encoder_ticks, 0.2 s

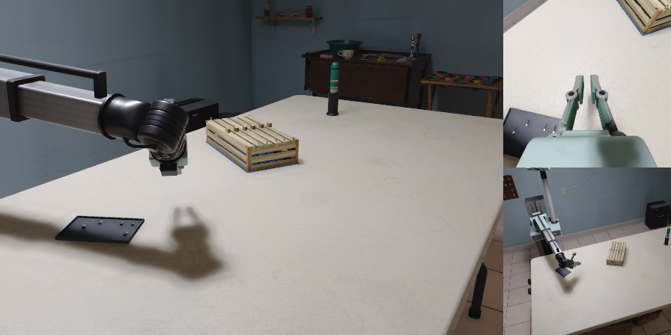R joints -12 85 173 173 46 -109 67, 717 301 95, -52 59 -62, 75 66 0, 11. Torso joints 580. Base. Camera 1403 -390 449, -53 77 -35, 82 57 -1
1914,3012,173,173,2577,803,2807,11,580,0,0,2048

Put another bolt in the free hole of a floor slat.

1971,2993,162,162,2599,787,2794,11,580,0,0,2048
